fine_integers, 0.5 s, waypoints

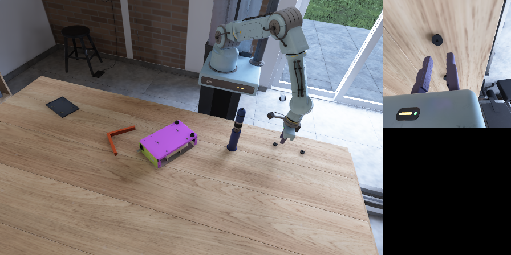R 433 364 49, 1 -7 -100, -100 0 -1, 27. Base. Camera 1322 106 825, -71 -14 -69, -26 96 7
43290,36398,4943,21932,-21862,933,2667,0,0,0

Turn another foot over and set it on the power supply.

43550,34070,3409,23548,-23483,-2962,2667,0,-1,0
